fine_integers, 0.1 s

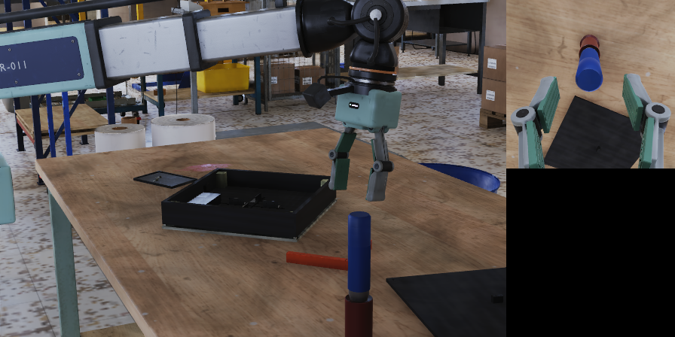R 565 -434 274, -17 -3 -99, -25 97 1, 59. Base. Camera 16 -1396 583, 37 90 -25, 92 -39 -2
56522,-43419,27380,3747,-29474,167,5949,0,0,0

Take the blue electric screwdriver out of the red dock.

56589,-43507,26788,3741,-29470,195,5948,0,-2,0
